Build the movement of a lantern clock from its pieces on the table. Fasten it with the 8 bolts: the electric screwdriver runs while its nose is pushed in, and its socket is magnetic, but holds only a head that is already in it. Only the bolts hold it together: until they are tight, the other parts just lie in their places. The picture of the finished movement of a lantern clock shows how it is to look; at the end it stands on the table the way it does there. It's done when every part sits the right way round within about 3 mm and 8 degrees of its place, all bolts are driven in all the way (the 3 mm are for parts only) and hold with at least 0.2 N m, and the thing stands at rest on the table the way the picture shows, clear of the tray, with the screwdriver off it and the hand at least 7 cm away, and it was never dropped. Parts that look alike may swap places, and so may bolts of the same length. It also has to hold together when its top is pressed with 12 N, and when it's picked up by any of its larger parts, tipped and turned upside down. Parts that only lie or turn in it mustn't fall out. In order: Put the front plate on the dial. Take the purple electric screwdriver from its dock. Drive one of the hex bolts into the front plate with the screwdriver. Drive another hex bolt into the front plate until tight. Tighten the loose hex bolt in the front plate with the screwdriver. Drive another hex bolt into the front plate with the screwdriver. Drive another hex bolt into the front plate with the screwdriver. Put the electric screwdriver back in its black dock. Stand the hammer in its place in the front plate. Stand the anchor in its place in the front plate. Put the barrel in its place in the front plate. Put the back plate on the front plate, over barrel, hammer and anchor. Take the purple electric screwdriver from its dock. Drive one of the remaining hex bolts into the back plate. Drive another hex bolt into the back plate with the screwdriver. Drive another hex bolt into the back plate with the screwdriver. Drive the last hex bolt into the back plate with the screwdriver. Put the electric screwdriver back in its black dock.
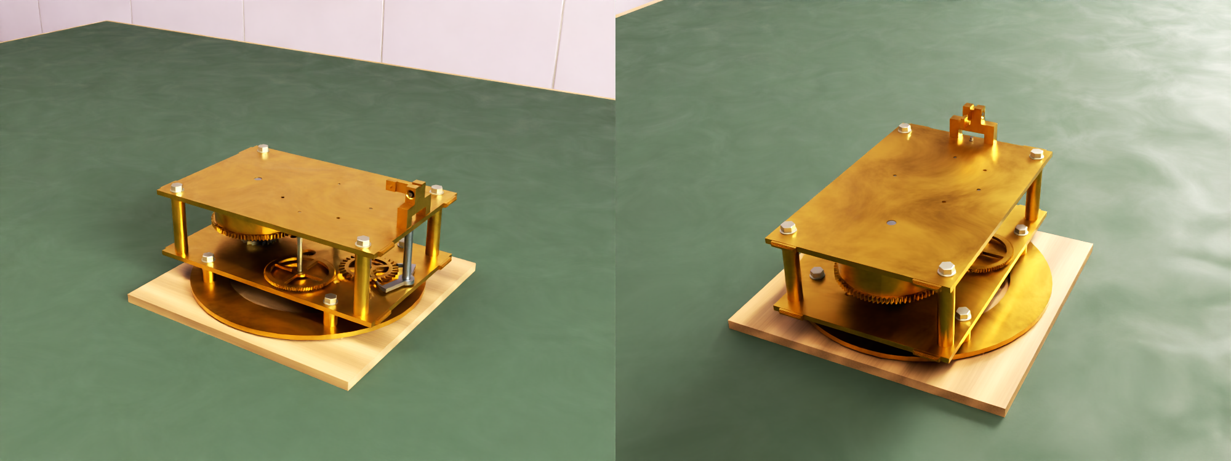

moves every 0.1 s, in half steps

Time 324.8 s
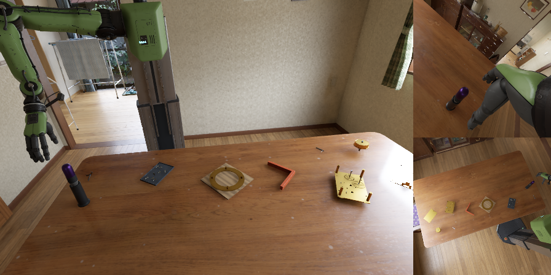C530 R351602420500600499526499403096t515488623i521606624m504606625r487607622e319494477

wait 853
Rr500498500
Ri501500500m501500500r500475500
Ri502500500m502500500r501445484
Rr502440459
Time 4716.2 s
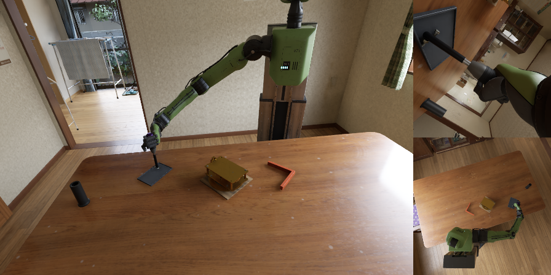C530 R416630460426505433567504426000t535563603i520537568m506536568r491533562e488589547

R495498495502504500500r499511491
R492496494502506500500
R492498492500506498500
R494498491500506500500
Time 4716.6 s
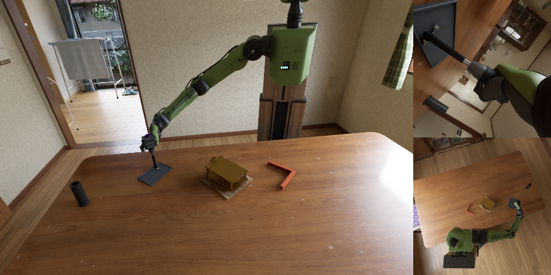C530 R414630459423505436564504423000t535563603i520537568m506536568r491533562e488590546

R494498491500506500500
R492498492502506500500
R492498492501508498500m500511491
R492498492500508498500
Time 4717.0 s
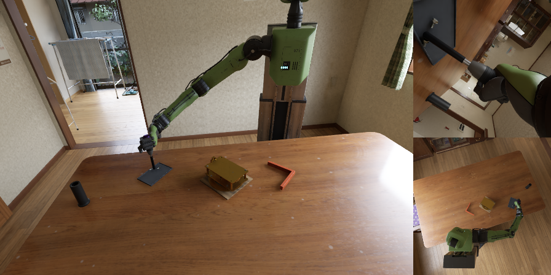C530 R412630458420505440560504420000t535563603i520537568m506536568r491533562e488591544

R492498492500506500500
R492500492502506500500
R492498492502508500500
R492498492500508498500
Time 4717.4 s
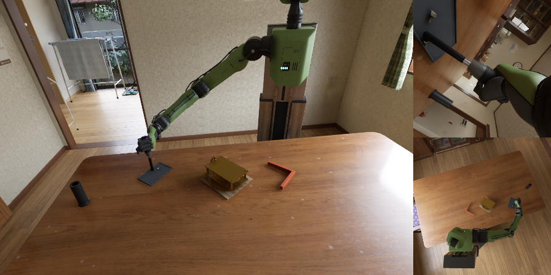C530 R410630456417505444556505417000t535563603i520537568m506536568r491533562e488592543

R492498492500508500500r498511490
R494500491500508500500
R491496490500508500500
R492498492501506498500
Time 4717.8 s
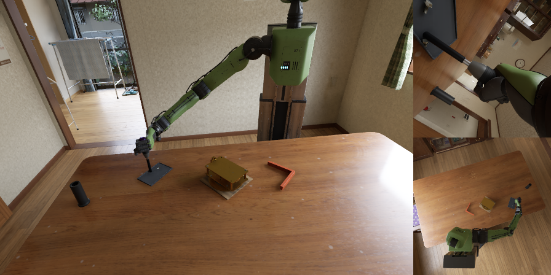C530 R408630454414505449551504414000t535563603i520537568m506536568r490533562e489593540

R492498492501506498500
R492498492500508500500r499511491
R494496491500508500500
R494498491500508500500
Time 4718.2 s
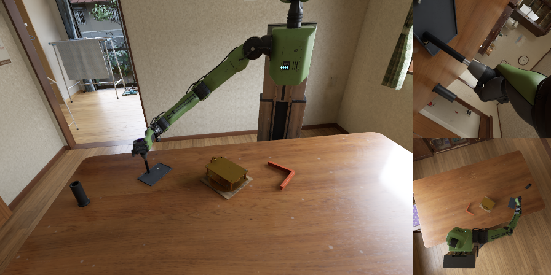C530 R406630453412505453547505412000t535563603i520537568m506536568r490533562e490594537

R492500492500508498500
R492498492500508498500
R492498492502506500500
R494498491502506500500r500511491
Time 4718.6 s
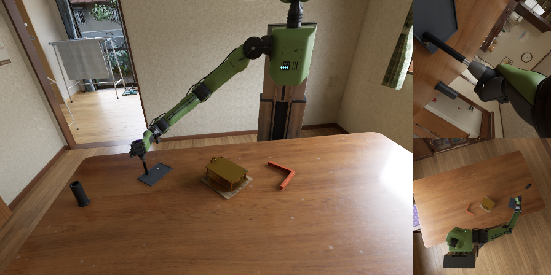C530 R403630451409505458542505409000t535563603i520537568m506536568r490533562e490595534

R493498489500508500500
R491498490500508498500
R492498492500506498500
R492498492502506500500
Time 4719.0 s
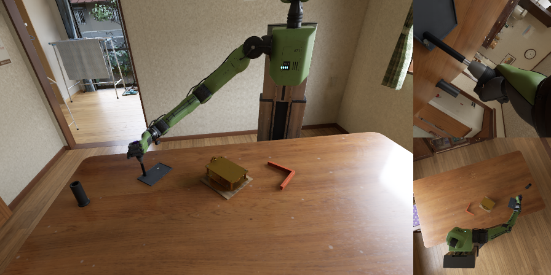C530 R401630449407505463538504407000t535563603i520537568m506536568r491533562e491596530

R494496491502506500500
R498496492
R501494496r499511491
R501486498
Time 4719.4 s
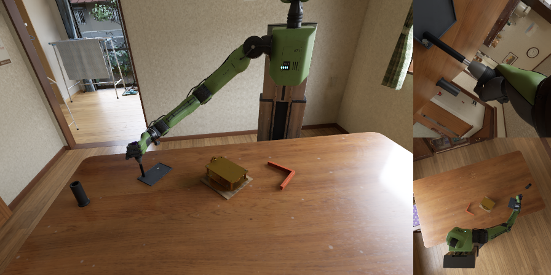C530 R401630448406505465535505407000t535563603i520537568m506536568r491533562e491596528

R500478498m499512492
R491476496500502498500
R483478496500506500500
R482482494500508500500
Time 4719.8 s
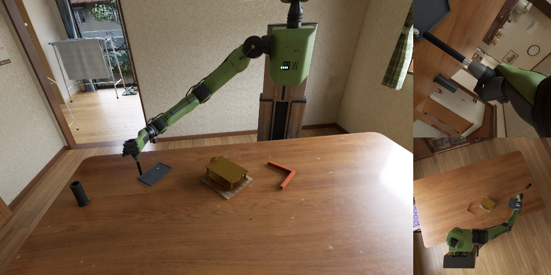C530 R398625447405505468532505406000t535563603i520537568m505536568r491533562e490594528

R489488497
R497494497500502498500
R500496500
hold
hold
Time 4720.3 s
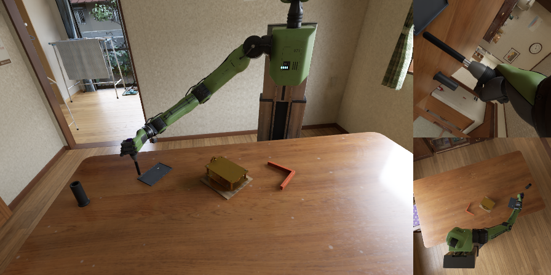C530 R397624447405505470531504405000t535563603i520537568m505536568r491533562e489594526

Rm500511491
hold
hold
hold
Rr498510490
hold
hold
hold
Rr499511491
hold
hold
Rm500511492
Rr500511491
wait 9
Rr499511491
hold
hold
hold
hold
hold
hold
hold
Rm501511491
hold
hold
hold
Rm500511492
hold
Rm499511492
hold
hold
Rr498511491
hold
hold
hold
hold
Rm500511491
Rr499511491
hold
hold
Rr500511490
hold
hold
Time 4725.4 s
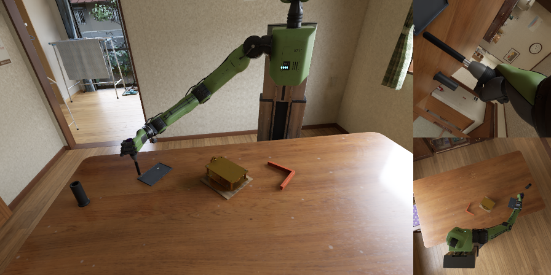C530 R397624447405505470531504405000t535563603i520537568m505536568r491533562e489594526

hold
Rr499511491
hold
hold
hold
hold
hold
hold
hold
hold
hold
hold
hold
Rm500512492
hold
hold
hold
hold
hold
hold
hold
hold
hold
hold
hold
Rm500511491
hold
hold
hold
hold
hold
hold
hold
hold
Rr498511491
hold
hold
hold
Rr499511491
hold
Rm499511492
hold
hold
hold
Rr500511491
hold
hold
hold
hold
Rm500511491
hold
hold
hold
hold
hold
Rm500511492
hold
Rr499511491
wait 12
Rm501511491
hold
hold
hold
Rm500511491
hold
Rr498510490
Rm499511492
hold
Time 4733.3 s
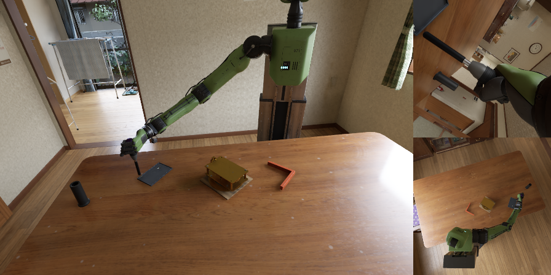C530 R397624447405505470531504405000t535563603i520537568m505536568r490533562e489594526

hold
Rr499511491
hold
hold
hold
hold
hold
Rr500511491
hold
hold
Rm500511491
hold
hold
hold
hold
hold
hold
hold
hold
hold
Rr499511491
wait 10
Rm500512492
hold
hold
hold
hold
hold
hold
hold
Rm500511491
Rr498511491
hold
hold
hold
hold
hold
Rr499511490
hold
hold
Rr500511491
hold
Ri501509489
hold
hold
hold
hold
hold
hold
Rr499511491
hold
hold
hold
hold
hold
Ri501509488
hold
hold
Rm499512492
hold
hold
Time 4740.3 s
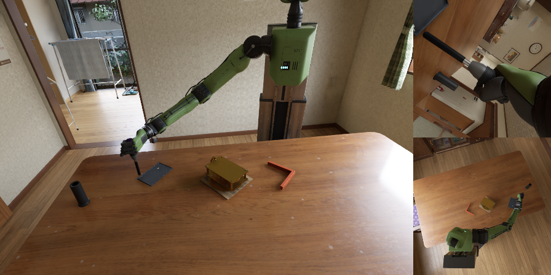C530 R397624447405505470531504405000t535563603i520537568m505536568r491533562e489594526

hold
hold
hold
Rm500511491
Rr498510490
hold
hold
hold
Rr499511491
hold
hold
Rr500511491
hold
hold
hold
hold
hold
Rm500511492
hold
hold
hold
hold
hold
hold
hold
hold
hold
Rr499511491
hold
hold
hold
hold
hold
hold
Rm501511491
hold
hold
Rm500511491
hold
hold
hold
hold
Rm499511491
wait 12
Ri502509488
Rm500511492
Rr498510490
hold
Ri501509488
hold
R502498501
R501500506r499511491
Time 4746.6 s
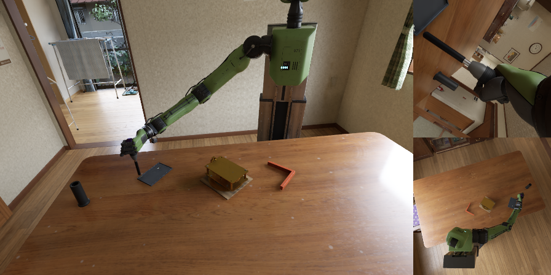C530 R397624447405505469531504405000t535563603i520537568m505536568r490533562e489594526

R501504512502498500500
R502508522502496500500r500511491
R503512528500492500500
R502516524
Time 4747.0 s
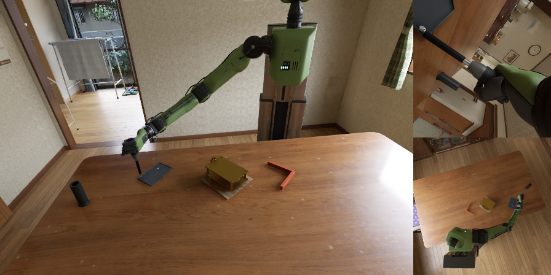C530 R397626450406504467533505406000t535563603i520537568m505536568r491533562e489594529

R502518514
R502510500501502498500
R502502493
R504496493
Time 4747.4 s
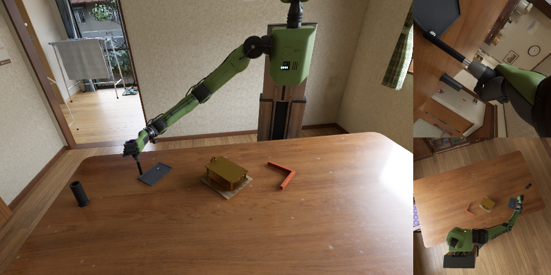C530 R397629451406505467533505406000t535563603i520537568m505536568r491533562e490594528

R505496497
R505498497
R507498496500498500500
R507498496i501509488
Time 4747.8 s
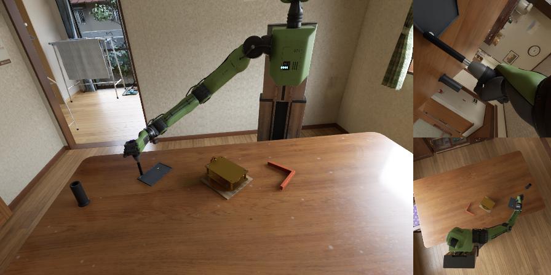C530 R398629450406505467534505406000t535563603i520537568m505536568r491533562e490595528

R507498496
R507498496
R507498494
R507498494
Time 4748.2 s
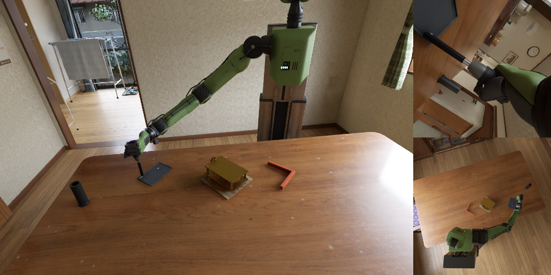C530 R399629449406505466534505406000t535563603i520537568m505536568r491533562e490595528

R505496495
R505498497
R505498497m500511491
R505498495r499511491
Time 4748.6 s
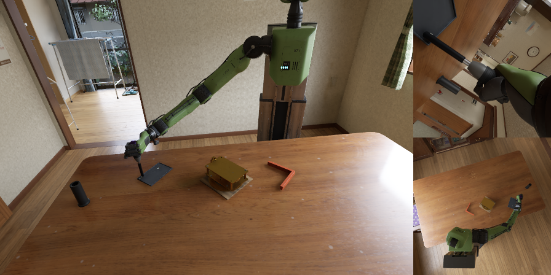C530 R399629448406505466534505406000t535563603i520537568m505536568r491533562e490595528

R505498495
R507498494
R507498494
R505496495
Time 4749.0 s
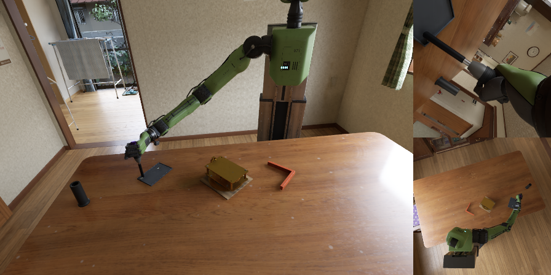C530 R400629447406505466534505406000t535563603i520537568m506536568r491533562e491596527

R503496497
R504490499
R504486499500498498500
R499480494500500500500
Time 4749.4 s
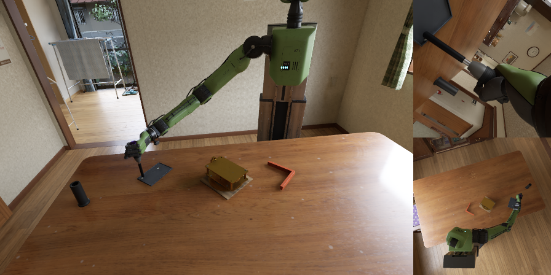C530 R400627446406505466535504406000t535563603i520537568m506536568r491533562e491595528

R492482492502504500500
R491484490501506498500e498498490
R494488493
R499488496500502500500e501490489
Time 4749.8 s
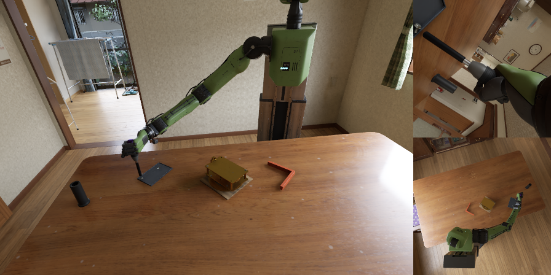C530 R398624444405504469531505405000t535563603i520537568m506536568r491533562e490595527

hold
hold
hold
hold
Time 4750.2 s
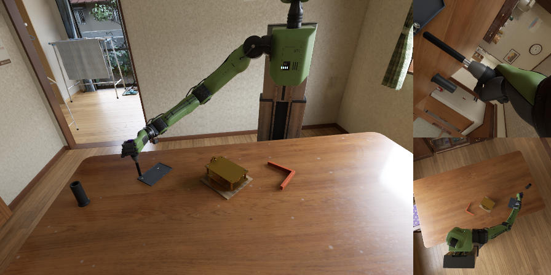C530 R399624444405504469531505405000t535563603i520537568m506536568r491533562e490595526

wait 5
Rm500512492
hold
hold
hold
Rr498511491
hold
hold
hold
hold
Rr499511491
Rm500511491
hold
hold
Rr500511491
hold
hold
Rm499511491
Ri500509488
hold
hold
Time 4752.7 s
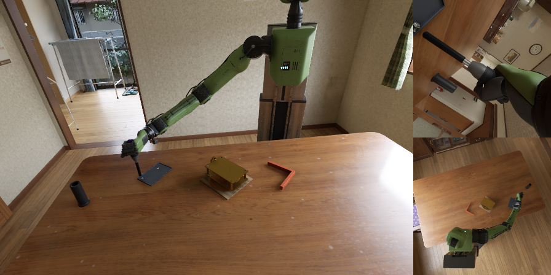C530 R399624444405504469531505405000t535563603i520537568m505536568r491533562e490595526

Ri501509488
hold
Rr499510490
Rm500511491
hold
hold
hold
hold
hold
Ri502509488r499511491
hold
hold
Rm500512492
hold
Ri501509488
hold
hold
hold
hold
hold
hold
hold
hold
hold
Rm500511491
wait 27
Ri500509488
hold
hold
Ri501509488
hold
hold
hold
hold
hold
hold
hold
hold
hold
hold
Ri502509488
hold
hold
hold
hold
hold
Ri501509488m500512492
hold
hold
hold
hold
hold
hold
hold
hold
hold
hold
hold
hold
Rm499511491
hold
hold
hold
Ri501509488
Rm500511491
hold
hold
hold
hold
hold
hold
hold
hold
hold
hold
hold
hold
hold
Rm501512492
hold
hold
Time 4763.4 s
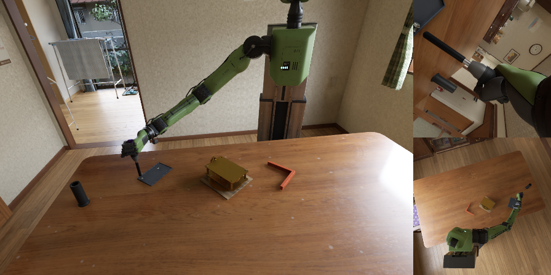C530 R399624444405504469531505405000t535563603i520537568m505536568r491533562e490595526

hold
hold
Rm499511491
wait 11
Rr500511492
hold
hold
Rr499511491
hold
hold
hold
hold
hold
hold
hold
Rm500511492
hold
hold
hold
hold
hold
hold
hold
Rm500511491r499510490
hold
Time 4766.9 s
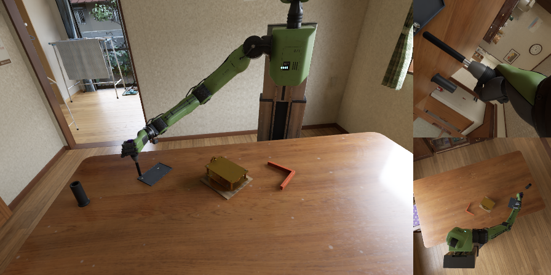C530 R399624444405504469531505405000t535563603i520537568m505536568r491533562e490595526

hold
hold
hold
hold
hold
hold
Rr498511491
hold
hold
hold
Rr499511491
hold
hold
hold
hold
hold
Rr500511491
hold
hold
hold
hold
hold
hold
Rr499511491
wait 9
Rr498511491
hold
hold
hold
hold
Rr499511491
hold
hold
hold
hold
hold
Rr500511491
hold
hold
hold
hold
hold
hold
hold
Rr499511491
hold
hold
hold
Rm499512492
hold
hold
hold
hold
hold
Rm500511491
Rr498510490
hold
hold
hold
Rr499511491
hold
hold
Rm501511492
Rr500511491
hold
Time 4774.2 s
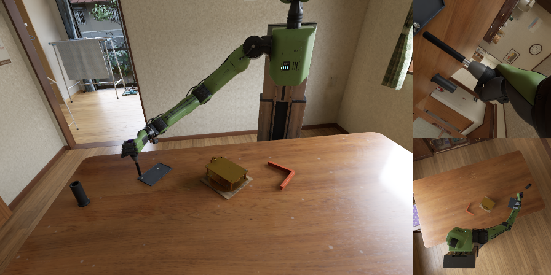C530 R399624444405504469531505405000t535563603i520537568m506536568r491533562e490595526

hold
hold
hold
Rm499511491
hold
hold
hold
Rr499511491
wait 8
Rr498511491
hold
hold
hold
hold
Rr499511491
Rm500512492
hold
hold
Rr500511491
hold
hold
hold
hold
hold
hold
hold
Rm501511491r499510490
hold
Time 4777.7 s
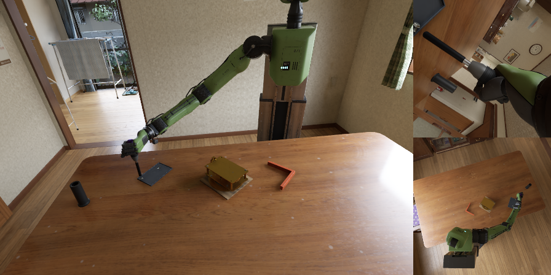C530 R399624444405504469531505405000t535563603i520537568m506536568r491533562e490595526

hold
Rm500511491
hold
hold
hold
Ri501509489m499511491
hold
Rr499511491
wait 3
Rm500512492
hold
hold
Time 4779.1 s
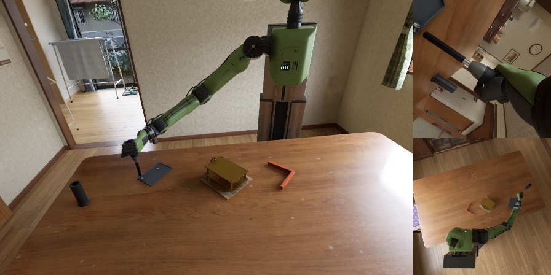C530 R399624444405504469531505405000t535563603i520537568m505536568r491533562e490595526

R502498501
R501500506500498498500
R503504512
R503512518500496498500m500511491
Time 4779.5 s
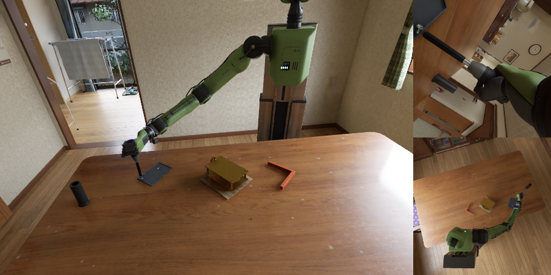C530 R399625445405505468532504405000t535563603i520537568m505536568r491533562e490595527

R504516522500494498500
R504518515500496498500
R503516505500500498500
R504512499i501509488
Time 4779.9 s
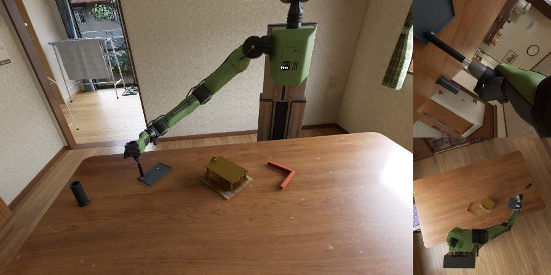C530 R399629448406505467534503406000t535563603i520537568m506536568r491533562e490595527

R503506497
R503502497
R503498497
R505498495
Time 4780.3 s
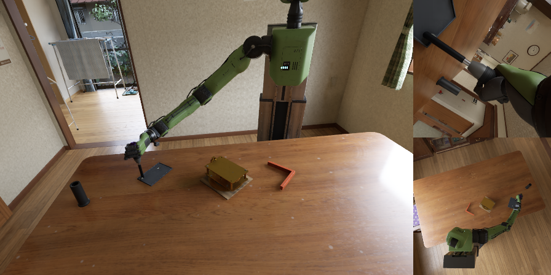C530 R399630447406505467533503406000t535563603i520537568m506536568r491533562e491596526

R504498493
hold
R502496500
R502488501
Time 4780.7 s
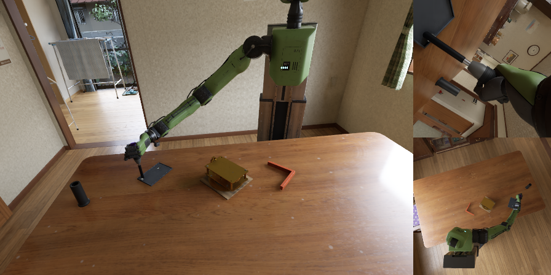C530 R400630446406505467533503406000t535563603i520537568m506536568r491533562e491596525

R502480500
R499476494
R495476489500504498500
R495480487r498511491
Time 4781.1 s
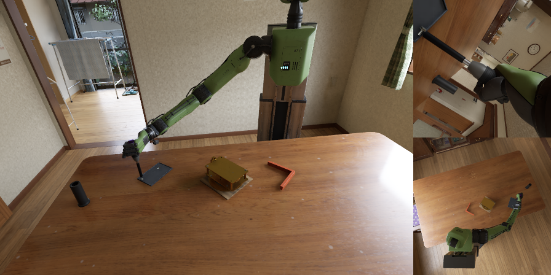C530 R399625445405505468532503405000t535563603i520537568m506536568r491533562e490595526

R498484490500502500500
R501492496502502500500
hold
Rr499511491
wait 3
